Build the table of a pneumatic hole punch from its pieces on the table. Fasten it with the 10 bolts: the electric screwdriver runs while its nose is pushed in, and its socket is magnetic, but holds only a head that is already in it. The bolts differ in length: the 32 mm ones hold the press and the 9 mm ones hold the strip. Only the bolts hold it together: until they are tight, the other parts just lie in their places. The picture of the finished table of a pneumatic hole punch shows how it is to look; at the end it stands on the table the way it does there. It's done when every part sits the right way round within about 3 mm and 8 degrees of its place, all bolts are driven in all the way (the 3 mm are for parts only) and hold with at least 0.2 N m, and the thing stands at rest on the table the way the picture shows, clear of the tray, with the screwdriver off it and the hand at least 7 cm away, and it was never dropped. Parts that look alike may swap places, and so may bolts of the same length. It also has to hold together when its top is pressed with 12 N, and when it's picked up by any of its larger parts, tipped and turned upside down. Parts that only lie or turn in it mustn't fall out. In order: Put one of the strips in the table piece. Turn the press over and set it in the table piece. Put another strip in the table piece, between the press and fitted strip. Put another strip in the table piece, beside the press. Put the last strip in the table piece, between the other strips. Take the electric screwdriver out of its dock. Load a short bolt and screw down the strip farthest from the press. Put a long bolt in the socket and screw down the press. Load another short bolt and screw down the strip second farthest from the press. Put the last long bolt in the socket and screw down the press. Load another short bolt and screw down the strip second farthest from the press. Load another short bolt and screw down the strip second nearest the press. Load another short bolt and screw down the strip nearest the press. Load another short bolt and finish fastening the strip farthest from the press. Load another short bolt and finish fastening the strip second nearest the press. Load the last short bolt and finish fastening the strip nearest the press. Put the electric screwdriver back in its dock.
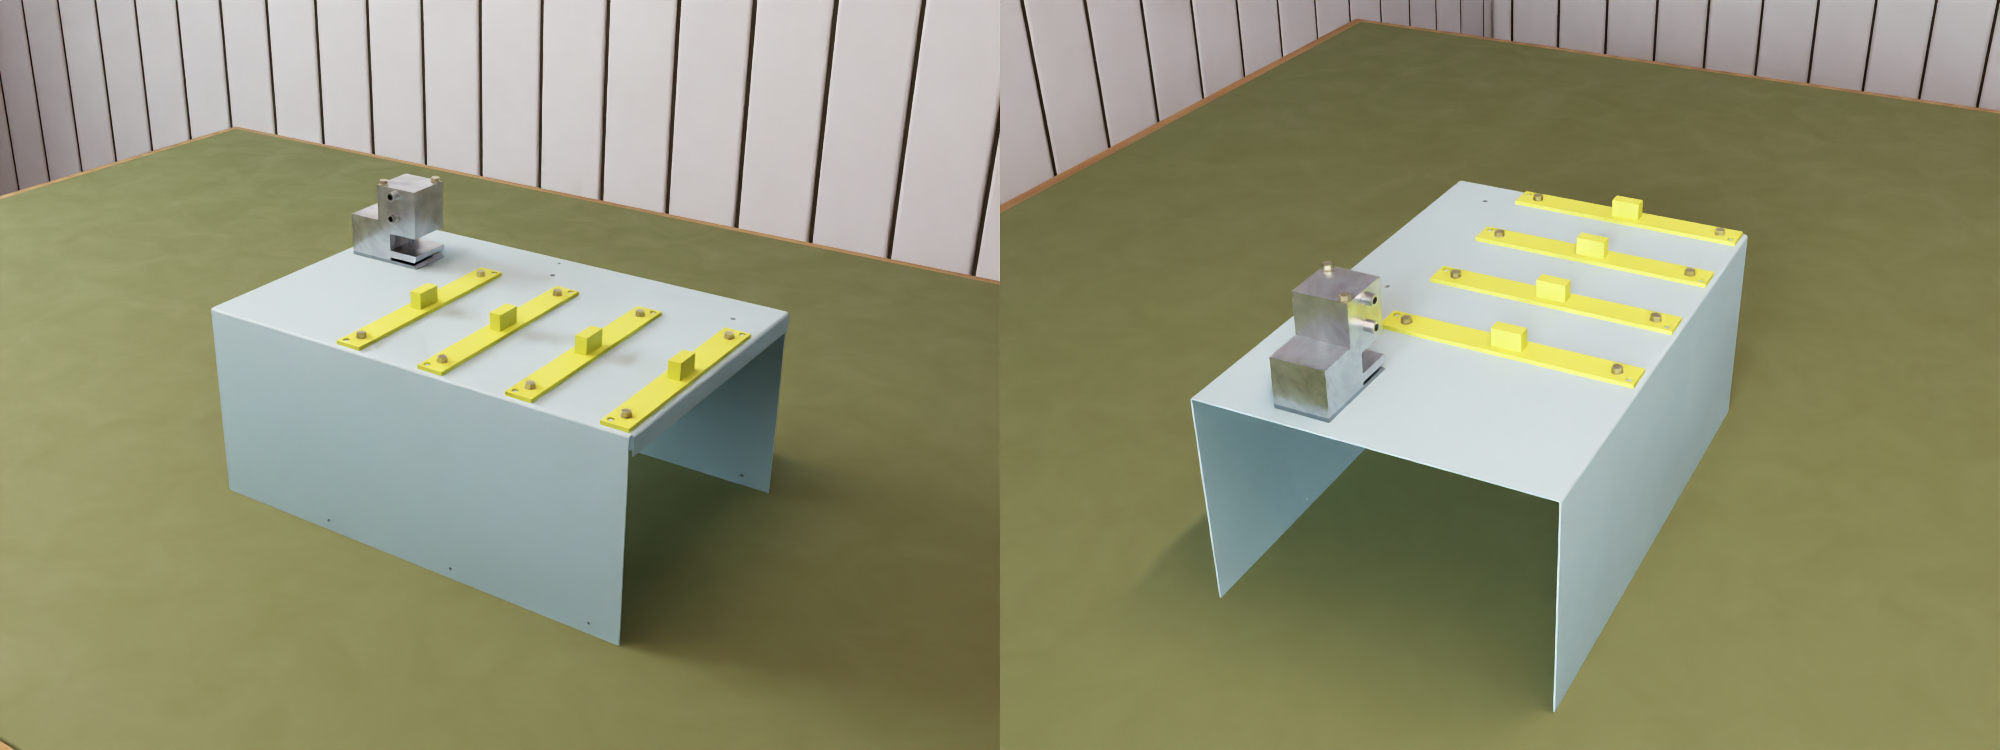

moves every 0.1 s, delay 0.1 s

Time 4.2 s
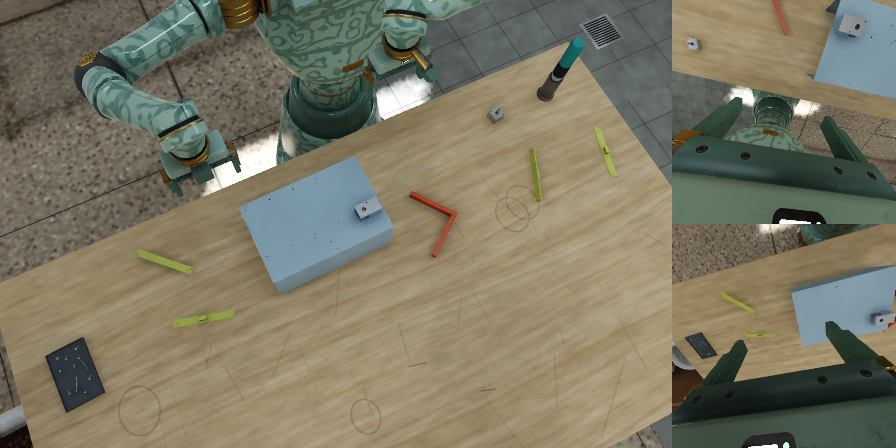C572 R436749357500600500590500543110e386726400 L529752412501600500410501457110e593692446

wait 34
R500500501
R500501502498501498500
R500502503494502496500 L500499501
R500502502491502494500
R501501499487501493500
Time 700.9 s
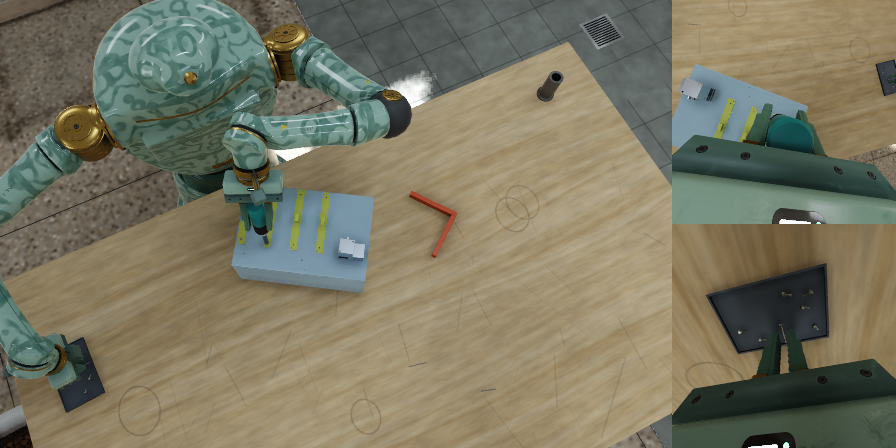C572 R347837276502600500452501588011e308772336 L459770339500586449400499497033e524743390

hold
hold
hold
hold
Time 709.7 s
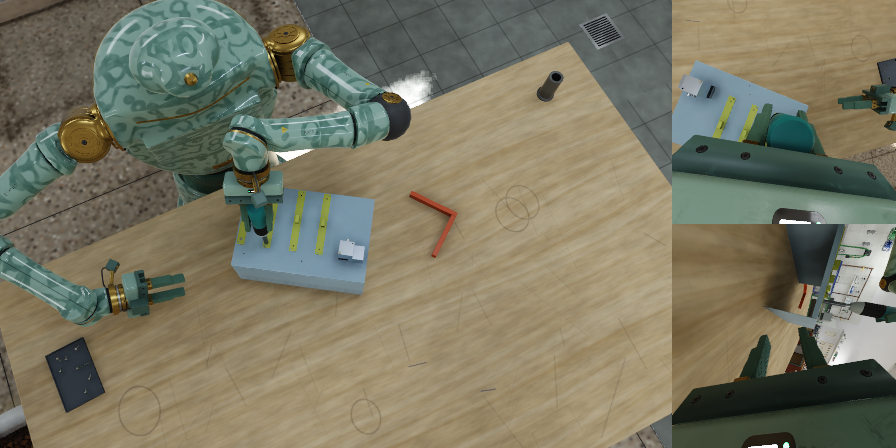C572 R412816322591529530516409539045e303784344 L459771339500587451400498497033e524744389

R528489521523505490497e509538506 L500500501
R529490520522503490500e513540506
R527492518518502491500e515537506
R523494514513502494500e515531506
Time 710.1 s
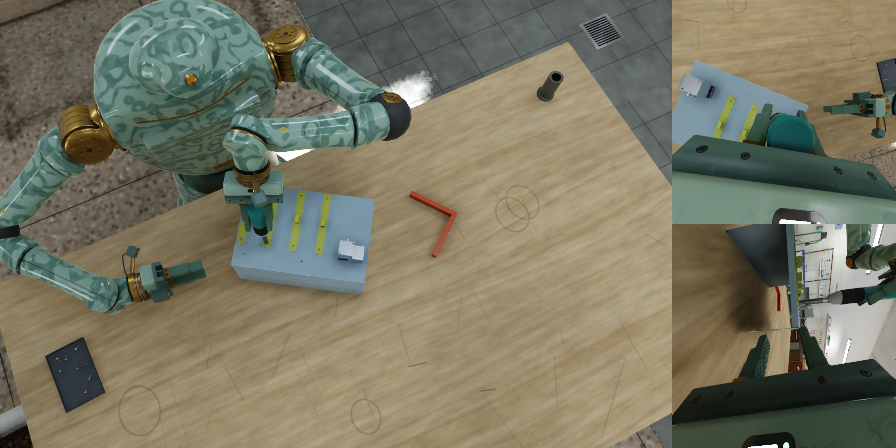C572 R424812330595506531504400507042e308800347 L459771339499587451400498497033e524744389

R516496509508501496500
R511498505
R506499503e505507500
hold
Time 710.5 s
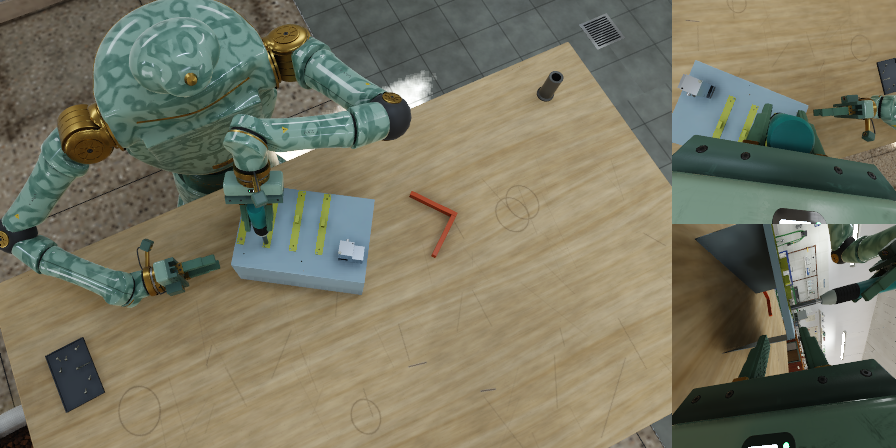C572 R429811332595501530501400500042e312806348 L459771339500587451400498497033e524744389

hold
hold
hold
R500500500
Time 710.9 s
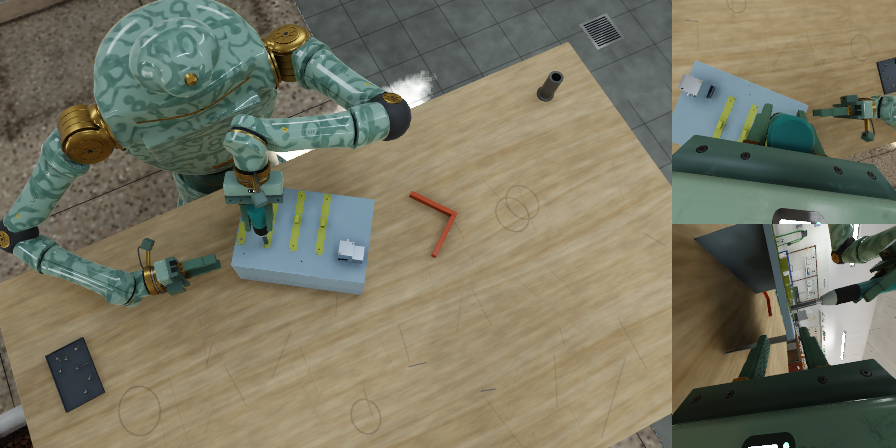C572 R429811333595501530501400500042e312807348 L459771339499587451400498497033e524744389

hold
hold
hold
hold
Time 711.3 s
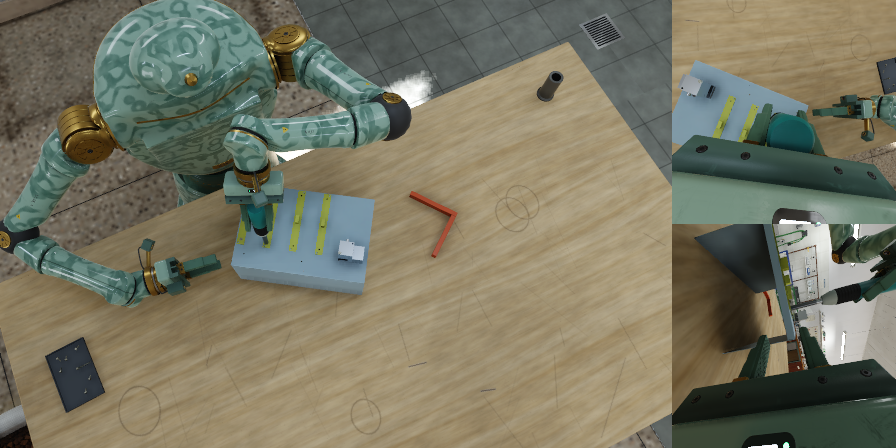C572 R430811332595501530501400500042e312807348 L459771339500587451400498497033e524744389

hold
hold
hold
hold
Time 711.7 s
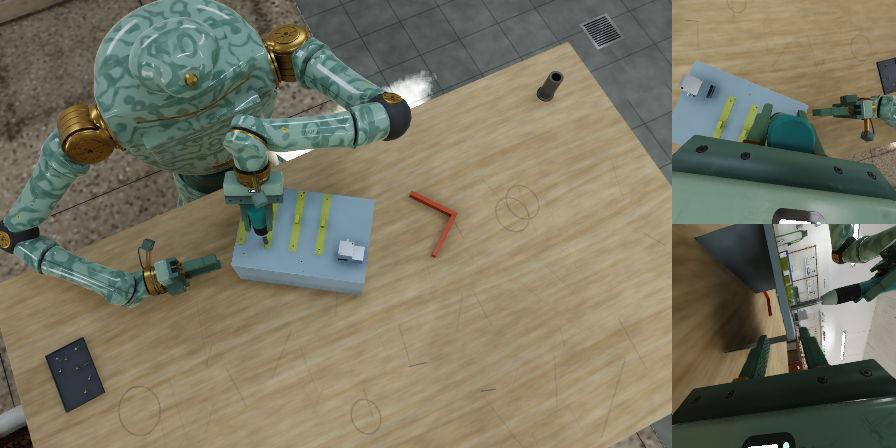C572 R430811332595501530501400500042e312807348 L459771339499587451400498497033e524744389

hold
hold
hold
hold
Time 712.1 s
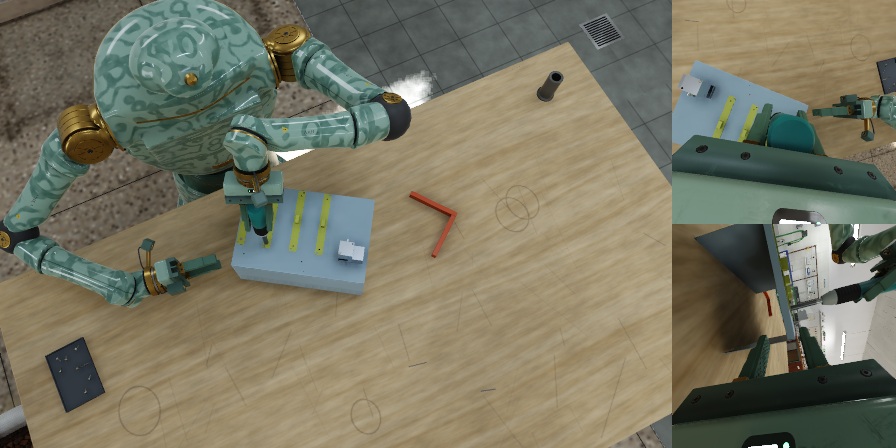C572 R430811332595501530501400500042e312807348 L459771339499587451400498497033e524744389

L500500501500500496500
L500500500500500499500
L500502500500500503515
L499501500499500504508
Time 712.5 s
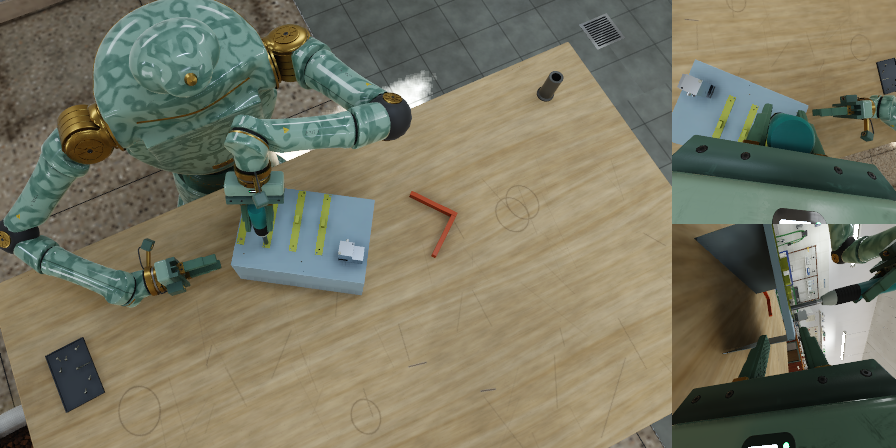C572 R430811332595501530501400500042e312807348 L459771339497587451400495497041e525745390

hold
hold
hold
hold
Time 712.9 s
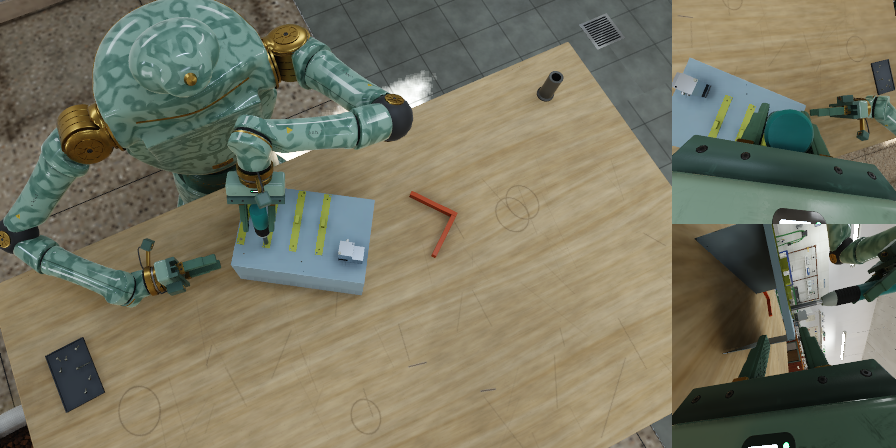C572 R429811332595501530501400500042e312807348 L459771339496587451400494497041e526746390

hold
L500501501
L500501502
L500501503501500500500
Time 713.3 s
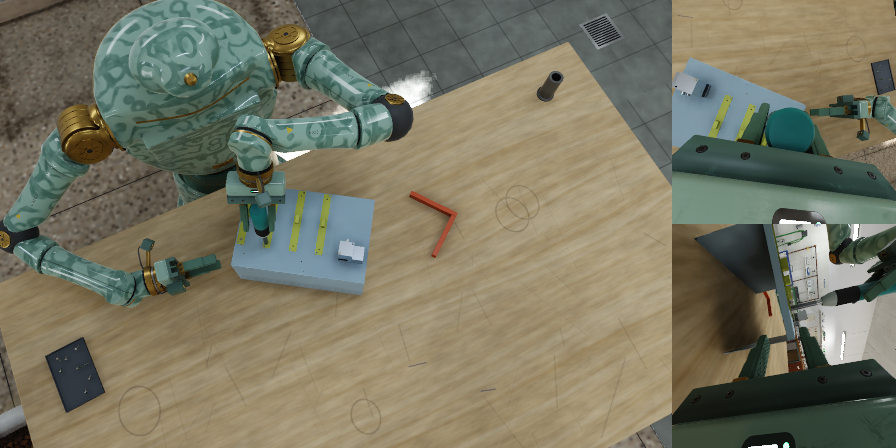C572 R430811332595501530501400500042e312807348 L459771340496587451400494497041e526746390

L500501504
L500500504
L500500503
L500500502
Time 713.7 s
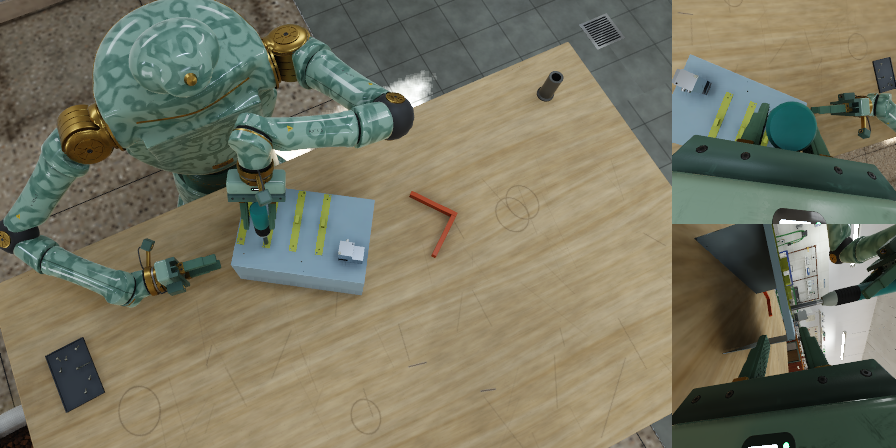C572 R430811332595501530501400500042e312807348 L459771341496587451400494497041e526745390

hold
hold
L499499501500500500460
hold
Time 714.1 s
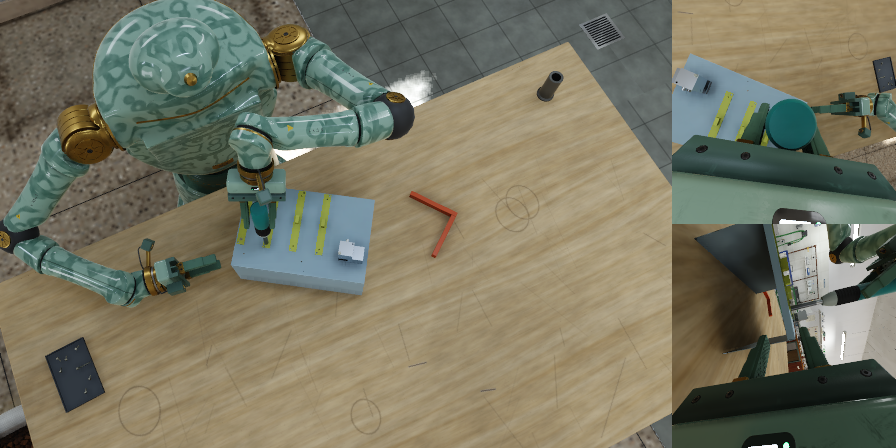C572 R430811332595501530501400500042e312807348 L459772341496587451400494497041e526745391

hold
hold
L500500500
hold
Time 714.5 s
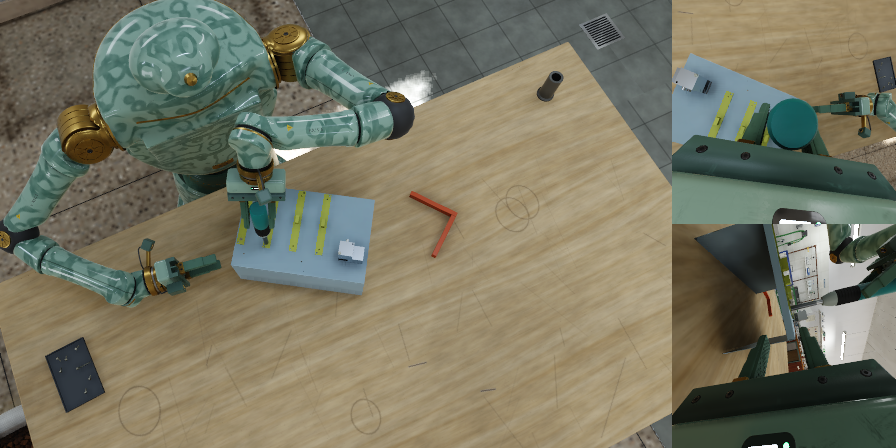C572 R430811332595501530501400500042e312807348 L459772341496587451400494497034e526745391

hold
hold
hold
hold
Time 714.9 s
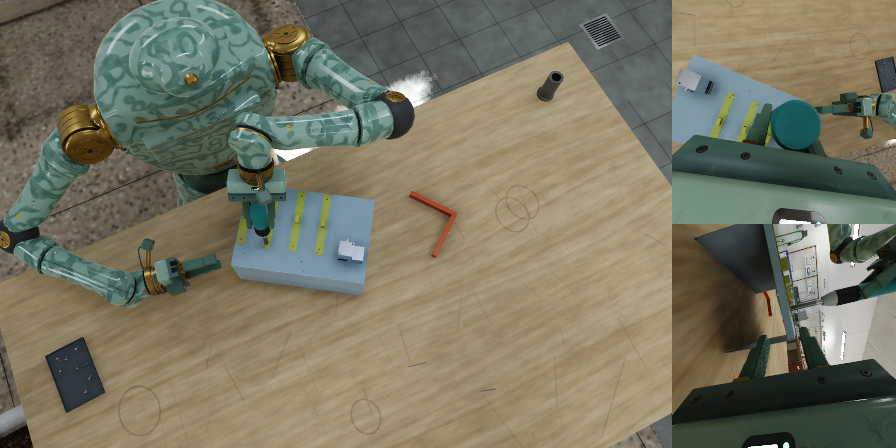C572 R430811332595501530501400500042e312807348 L459772341498587451400496497033e526745391

hold
hold
hold
hold
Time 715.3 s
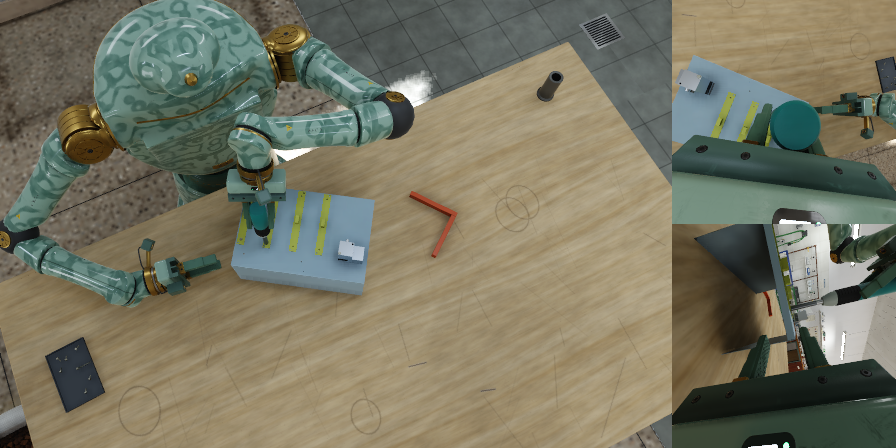C572 R430811332595501530501400500042e312807348 L459772341498587451400496497033e526745391

hold
hold
L497498501
hold
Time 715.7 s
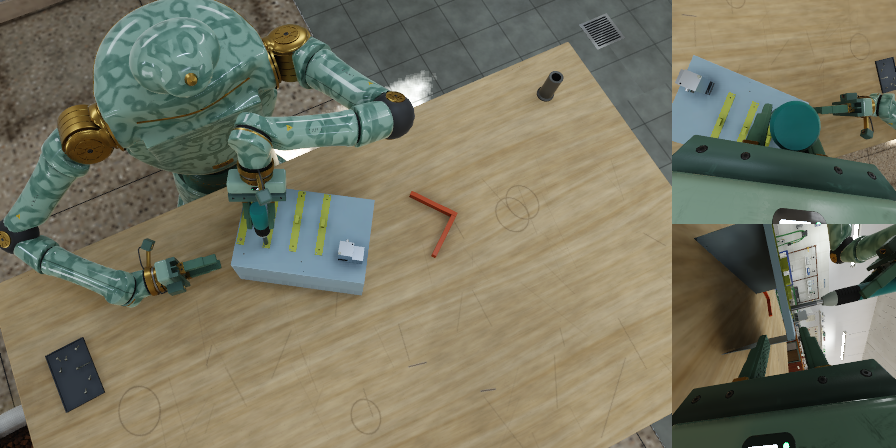C572 R430811332595501530501400500042e312807348 L459772341497587451400495497033e526745391

L498500501
L498499502
hold
L497499501
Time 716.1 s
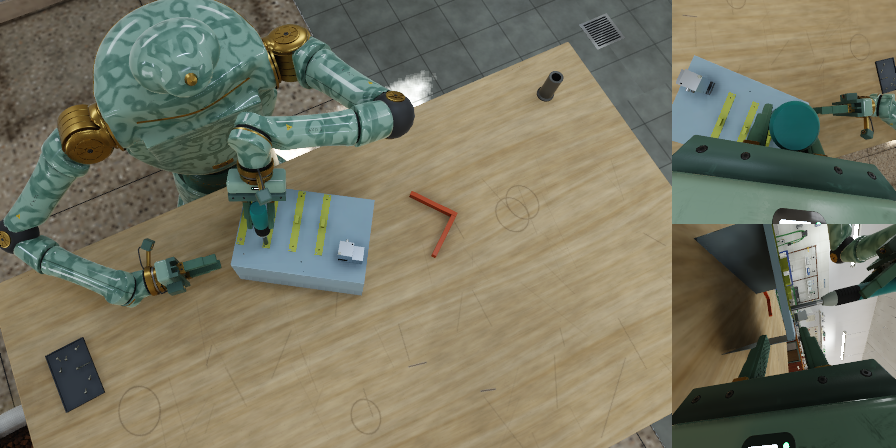C572 R430811332595501530501400500042e312807348 L459771341498587451400496497033e526745391

hold
hold
hold
hold
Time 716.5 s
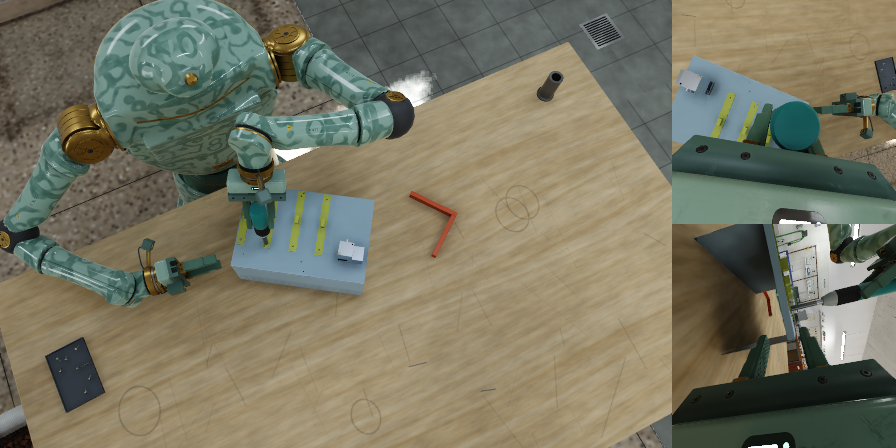C572 R430811332595501530501400500042e312807348 L459771341497587451400495497033e526745391

hold
hold
hold
hold
